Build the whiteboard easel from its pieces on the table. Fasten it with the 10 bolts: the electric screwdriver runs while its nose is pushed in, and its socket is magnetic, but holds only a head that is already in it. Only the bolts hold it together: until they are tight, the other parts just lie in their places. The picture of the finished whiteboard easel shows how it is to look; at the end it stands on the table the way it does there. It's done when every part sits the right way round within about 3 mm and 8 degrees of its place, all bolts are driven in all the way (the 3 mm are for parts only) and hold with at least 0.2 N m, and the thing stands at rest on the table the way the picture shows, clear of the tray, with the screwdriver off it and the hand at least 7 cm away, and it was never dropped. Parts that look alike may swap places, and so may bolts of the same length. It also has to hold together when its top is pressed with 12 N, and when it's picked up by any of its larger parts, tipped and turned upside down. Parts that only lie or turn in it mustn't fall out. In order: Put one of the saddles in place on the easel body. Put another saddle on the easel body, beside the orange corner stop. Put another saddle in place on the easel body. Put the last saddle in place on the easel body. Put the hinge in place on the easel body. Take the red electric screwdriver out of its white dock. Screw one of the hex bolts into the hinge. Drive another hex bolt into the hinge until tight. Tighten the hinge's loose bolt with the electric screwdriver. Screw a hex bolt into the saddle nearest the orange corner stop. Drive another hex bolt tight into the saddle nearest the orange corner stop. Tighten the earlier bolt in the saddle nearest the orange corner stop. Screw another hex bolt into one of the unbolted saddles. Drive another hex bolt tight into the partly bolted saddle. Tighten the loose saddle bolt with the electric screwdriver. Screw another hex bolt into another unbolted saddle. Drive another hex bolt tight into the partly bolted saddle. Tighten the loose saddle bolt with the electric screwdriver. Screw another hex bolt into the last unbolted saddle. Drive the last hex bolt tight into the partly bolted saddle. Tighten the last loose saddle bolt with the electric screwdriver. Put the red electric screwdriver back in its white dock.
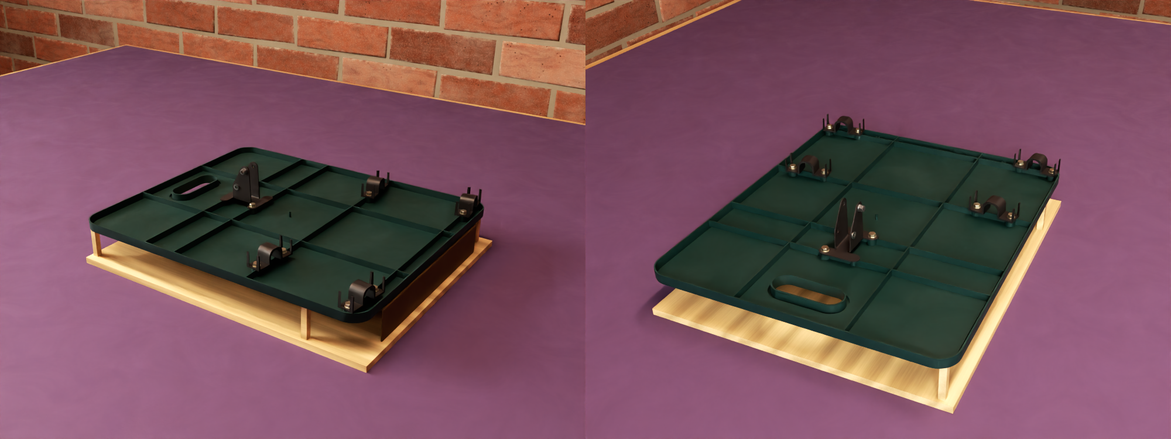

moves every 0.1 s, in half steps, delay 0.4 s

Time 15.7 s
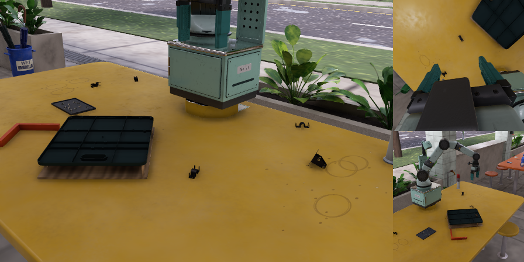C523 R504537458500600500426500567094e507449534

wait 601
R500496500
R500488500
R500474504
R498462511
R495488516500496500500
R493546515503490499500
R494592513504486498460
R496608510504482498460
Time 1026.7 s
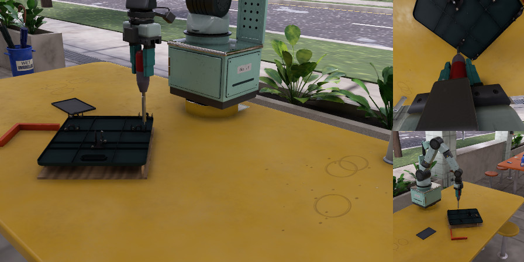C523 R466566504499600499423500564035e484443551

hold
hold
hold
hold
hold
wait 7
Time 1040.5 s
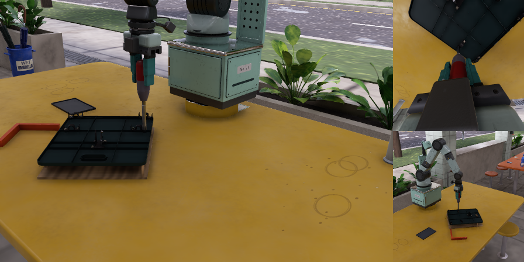C523 R466572504499600499423500564035e484446546

hold
hold
hold
hold
R497502501498500496500
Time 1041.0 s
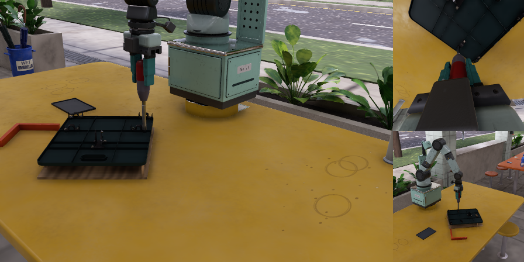C523 R466572504499600499423500564035e484446546

R492504505495500492500
R488504509493500489500
R483504513489500484500
R479504515487500483500
R478506517487502483500
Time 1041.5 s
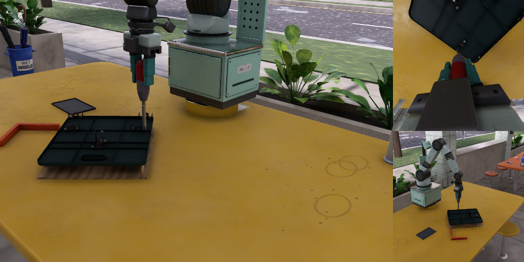C523 R465572504501600498423501564035e482446547

R479508515488500481500
R479508515488500481500
R479510515487500483500
R479510515487500483500
R479512515490500482500
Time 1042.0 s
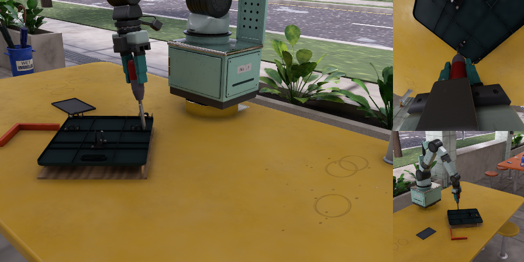C523 R460573507516598487425521563035e467448558

R479512515490500482500
R482514515489500484500
R485512512491500488500
R491506506
R499500502
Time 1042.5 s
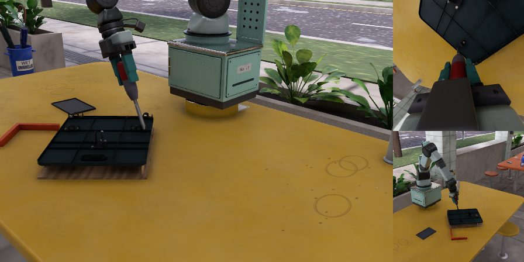C523 R454575511534591476431541559035e451456570

R500496500
R499494502
R499490502
R498490499
R500492500
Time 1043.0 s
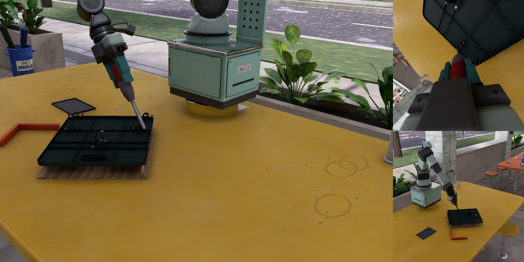C523 R452576513540587471434550556035e446459574

R500496500
hold
hold
Re502498497
hold
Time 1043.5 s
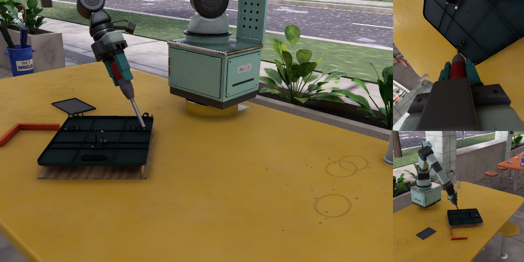C523 R452575513540587471434549557035e448458574

R500498500498500499500
hold
hold
hold
hold
hold
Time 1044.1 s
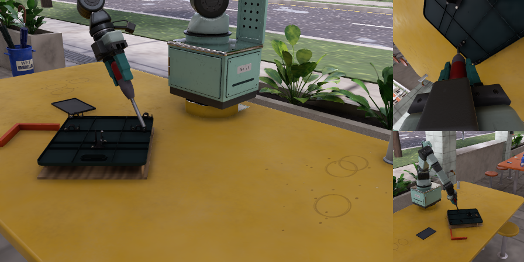C523 R452575513540587471434550556035e447458574

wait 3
R500492500502500501500
R502484497502500504500
R509476494507502511500
R516470489515504518500
R520468482522504530500
R524468473530506539500e613450431
R521472470528506538500
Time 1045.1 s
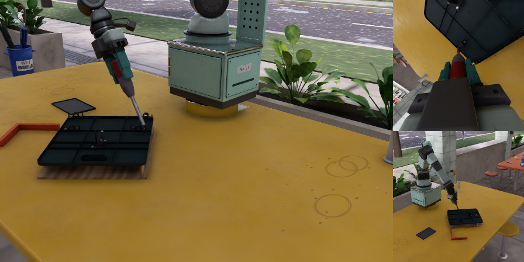C523 R453572513537589473433545558035e452454572

R515480472522506533500
R508492479517504522500
R502498485512502515500
R497504493505502508500
R498508496
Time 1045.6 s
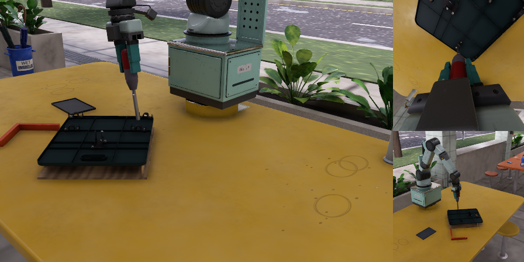C523 R458565506507600494427509568035e477444557

R498510499
R500508500
R502506501
hold
R500500500
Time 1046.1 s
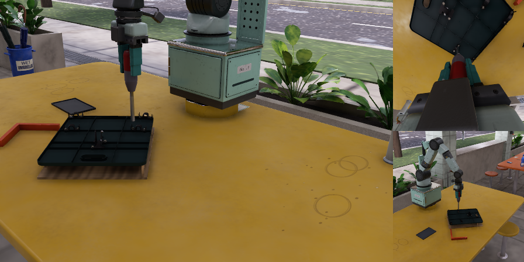C523 R458567504499600499428500570035e480445552

R500500500502500501500
hold
hold
hold
hold
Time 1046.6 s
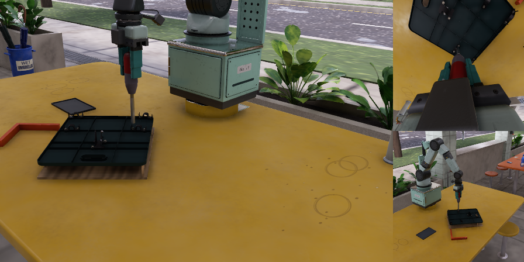C523 R458568504499600499428500569035e480445551

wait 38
R501500498
R501506498
R501510498
R500510500
R500506500
R498504499
R497502501
